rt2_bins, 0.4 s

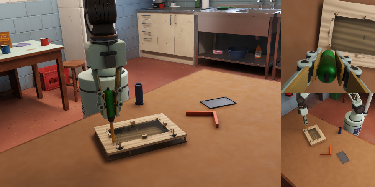R -96 -720 166, -1 0 -100, 100 6 -1, 31. Base. Camera -252 -1659 574, 26 90 -35, 95 -29 -5

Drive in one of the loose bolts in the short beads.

0 128 128 127 128 128 128 226 128 128 128
